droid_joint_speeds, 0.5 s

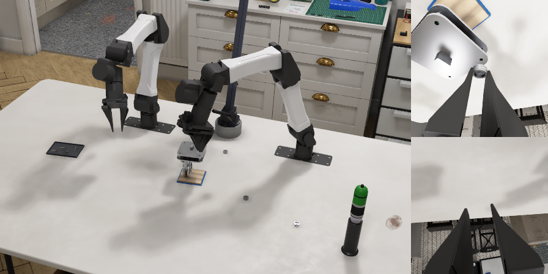R joints -3 -20 119 48 73 -22, 341 -283 147, 53 26 -81, -40 92 3, 27. L joints 45 21 75 64 90 0, 347 11 143, 25 -24 -94, 71 71 0, 16. Camera 1810 527 1150, -80 -27 -53, -33 94 2

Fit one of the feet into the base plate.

[0.00, 0.01, -0.01, 0.02, 0.02, -0.04, 0.64, 0.00, 0.01, -0.02, 0.01, 0.01, 0.00, 0.82]
